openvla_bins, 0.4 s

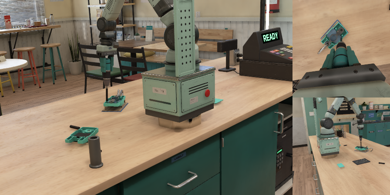R -198 -142 1918, -2 97 25, -70 17 -70, 36. Camera 552, -5 -97 -26

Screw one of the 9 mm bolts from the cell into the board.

123 130 129 128 130 121 1
